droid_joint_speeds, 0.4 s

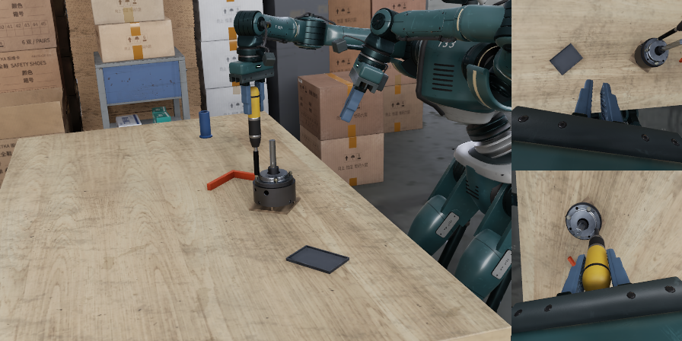R joints 100 15 -84 60 -86 101 -74, 568 -89 267, 1 0 -100, 87 50 1, 31. L joints 134 52 -114 127 -83 70 57, 420 170 293, 42 -11 -90, -26 -96 0, 14. Torso joints 345. Base. Camera 938 1497 660, -21 -92 -32, -97 24 -6

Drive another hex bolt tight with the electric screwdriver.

[-0.01, 0.00, 0.00, 0.01, 0.00, -0.01, 0.01, 0.86, 0.00, 0.00, 0.00, 0.00, 0.00, 0.00, 0.00, 0.87, -0.001, 0.000, 0.000, 0.000]
